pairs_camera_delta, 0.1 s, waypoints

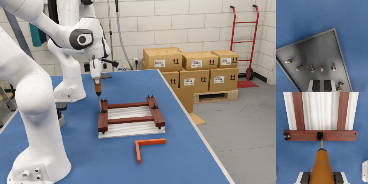R -194 -63 1166, 6 92 38, 12 37 -92, 35. L -298 -144 1933, 3 92 38, 1 -38 92, 6. Camera 618, -3 -92 -38

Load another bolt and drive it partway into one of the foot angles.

R: position x=+0 y=+2 z=+1 rotation rx=-0.2 ry=+0.1 rz=+0.0 grip=-35 | L: position x=+1 y=+7 z=+3 rotation rx=+0.0 ry=-0.1 rz=-0.1 grip=+2
